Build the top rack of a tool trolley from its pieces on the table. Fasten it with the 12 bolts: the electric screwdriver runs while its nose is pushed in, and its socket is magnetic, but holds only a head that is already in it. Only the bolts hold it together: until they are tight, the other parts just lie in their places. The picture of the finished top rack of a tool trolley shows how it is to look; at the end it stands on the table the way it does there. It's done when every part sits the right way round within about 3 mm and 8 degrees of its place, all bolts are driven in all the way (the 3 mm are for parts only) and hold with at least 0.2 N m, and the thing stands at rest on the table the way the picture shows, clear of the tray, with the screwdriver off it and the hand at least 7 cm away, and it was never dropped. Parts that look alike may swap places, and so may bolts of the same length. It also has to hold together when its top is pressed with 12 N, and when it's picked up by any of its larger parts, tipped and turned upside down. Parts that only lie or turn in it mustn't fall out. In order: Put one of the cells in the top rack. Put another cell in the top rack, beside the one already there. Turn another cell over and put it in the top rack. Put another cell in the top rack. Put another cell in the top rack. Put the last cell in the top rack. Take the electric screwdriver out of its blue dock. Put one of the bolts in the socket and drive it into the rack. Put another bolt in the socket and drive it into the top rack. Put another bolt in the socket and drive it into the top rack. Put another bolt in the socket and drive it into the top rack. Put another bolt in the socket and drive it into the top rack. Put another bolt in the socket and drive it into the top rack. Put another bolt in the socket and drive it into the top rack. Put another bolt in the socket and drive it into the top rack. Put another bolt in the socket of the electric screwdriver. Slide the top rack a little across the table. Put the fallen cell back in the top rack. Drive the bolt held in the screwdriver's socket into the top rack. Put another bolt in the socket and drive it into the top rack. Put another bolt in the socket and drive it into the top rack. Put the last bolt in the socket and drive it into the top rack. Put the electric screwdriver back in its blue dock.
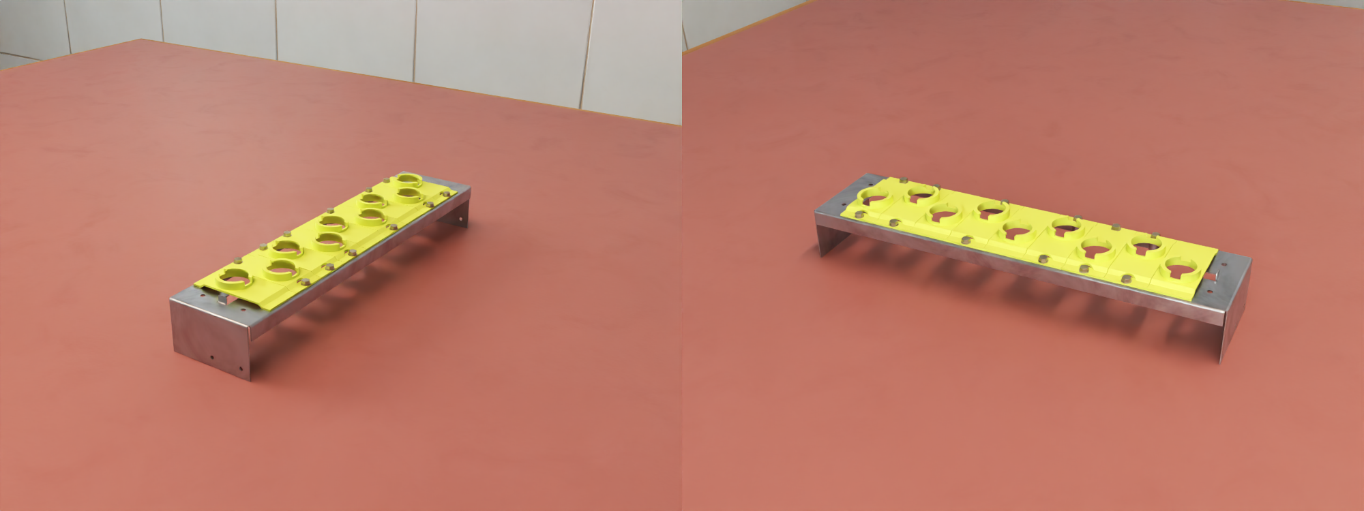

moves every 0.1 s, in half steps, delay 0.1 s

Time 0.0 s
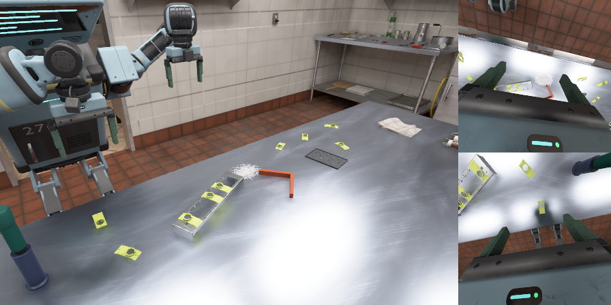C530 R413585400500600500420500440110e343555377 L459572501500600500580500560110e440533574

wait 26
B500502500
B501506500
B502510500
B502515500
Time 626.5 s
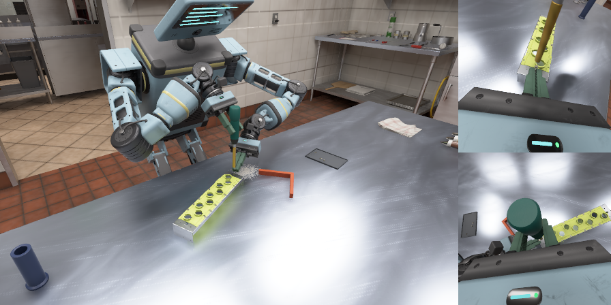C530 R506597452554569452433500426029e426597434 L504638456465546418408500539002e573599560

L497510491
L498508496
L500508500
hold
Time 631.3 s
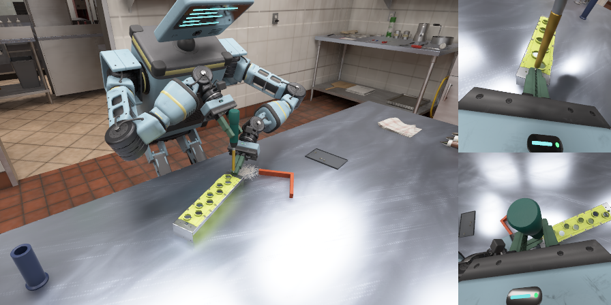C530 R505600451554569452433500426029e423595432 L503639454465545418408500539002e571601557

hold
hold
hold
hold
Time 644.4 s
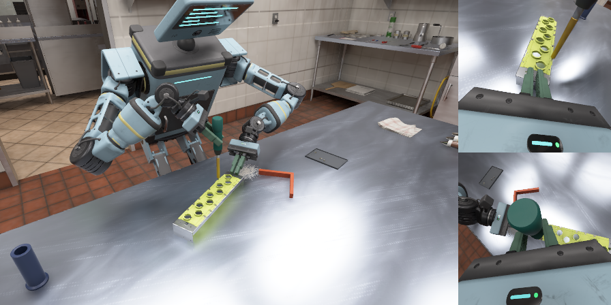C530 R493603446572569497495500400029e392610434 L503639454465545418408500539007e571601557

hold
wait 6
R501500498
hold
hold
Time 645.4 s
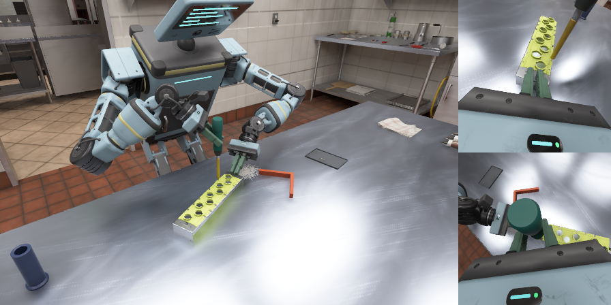C530 R493603446572569497495500400029e392610434 L503639454465545418408500539007e571601557

R500502500
hold
R501502498
hold
R503502499
R502500501
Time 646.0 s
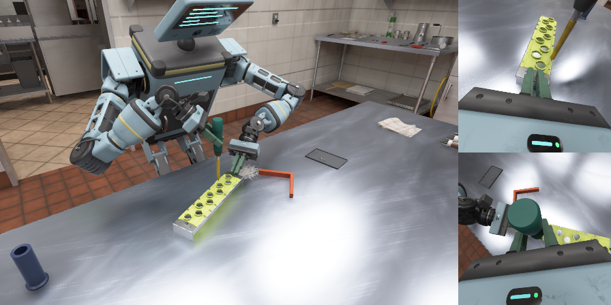C530 R493604446572569497495500400029e392610434 L503639454465545418408500539007e571601557

R501500503
R499500502
R498500499
R499502497
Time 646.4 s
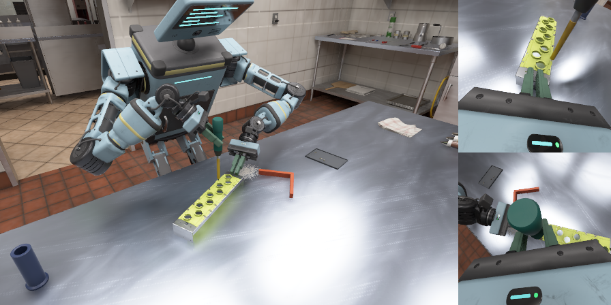C530 R493604447572569497495500400029e392610434 L503639454465545418408500539007e571601557

R501500496
hold
hold
R502498501
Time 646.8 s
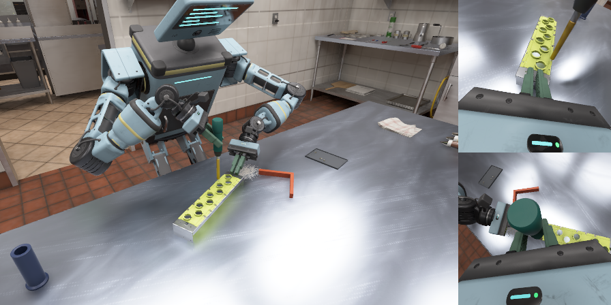C530 R493604446572569497495500400029e392610435 L503639454465545418408500539007e571601557

hold
R500500500
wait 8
R501500498
R504502498
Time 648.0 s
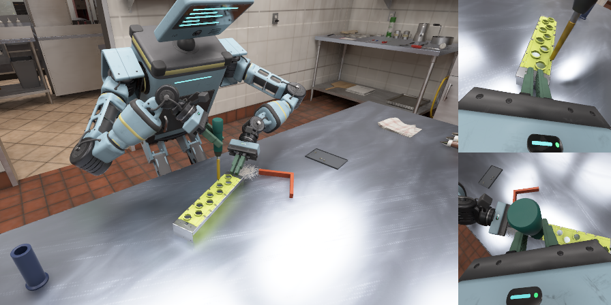C530 R493604446572569497495500400029e392611435 L503639454465545418408500539007e571601557

R504502498
R503502499
R502500501
R501500503
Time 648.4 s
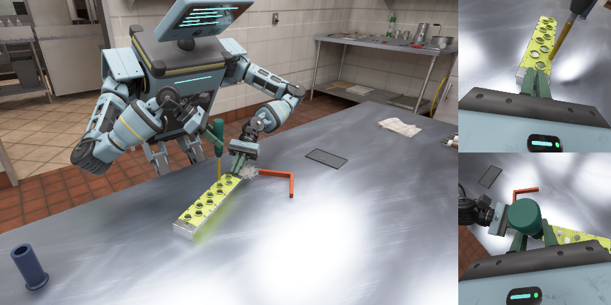C530 R494605446572569497495500400029e392611435 L503639454465545418408500539007e571601557

R498502503
R496502499
hold
R498502496
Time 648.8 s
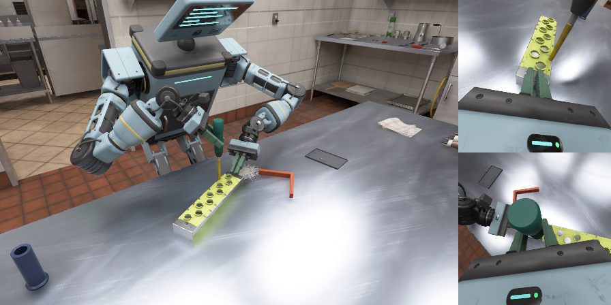C530 R494605446572569497495500400029e392611435 L503639454465545418408500539007e571601557

R501502496
R504502498
hold
hold
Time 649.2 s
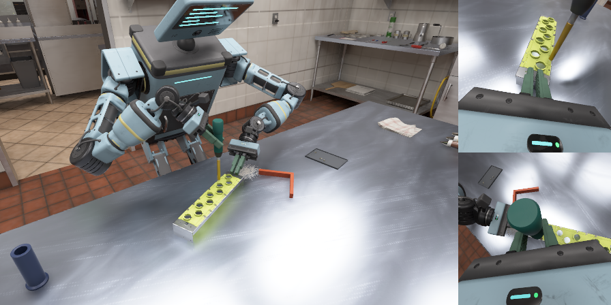C530 R494605446572569497495500400029e392611435 L503639454465545418408500539007e571601557

R500500500
hold
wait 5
Re505508503
hold
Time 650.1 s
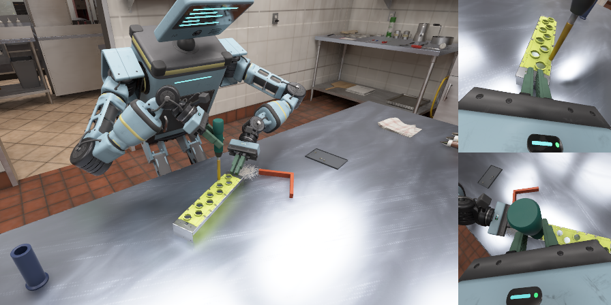C530 R494605446572569497495500400029e392611435 L503639454465545418408500539007e571601557

hold
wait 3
R500504500
R500506500
R500508500
